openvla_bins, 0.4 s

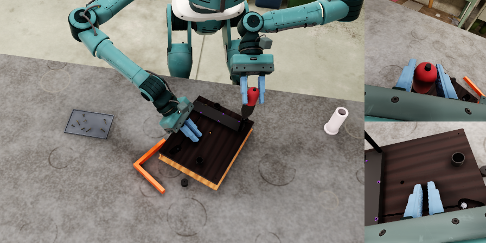R 43 45 1165, 62 68 40, -49 73 -48, 11. L 193 -60 1008, 2 100 -10, -100 2 -4, 34. Base. Camera 1830, 0 -54 -84

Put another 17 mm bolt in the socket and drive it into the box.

128 128 127 128 128 128 26 126 129 127 129 128 128 23 128 128 128
